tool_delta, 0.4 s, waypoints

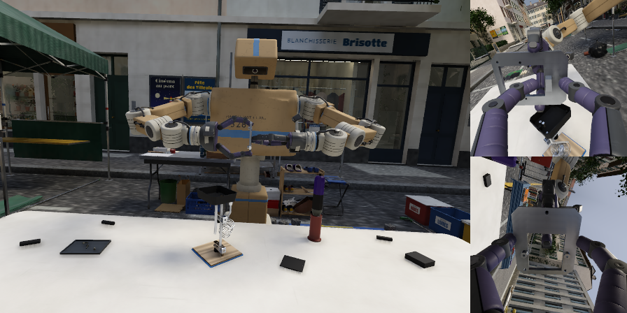R 42 45 729, 100 -1 -4, 1 -97 26, 76, tips 0 -50 146, 0 43 146. L 70 51 743, -100 1 8, 8 26 96, 25, tips 0 21 146, 0 -21 147. Base. Camera 409, 1 14 99, 100 -4 0

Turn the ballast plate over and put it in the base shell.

R500500500500500500485t500532496i500458486 L500500501500500500492t500496500i500505500 B500500500
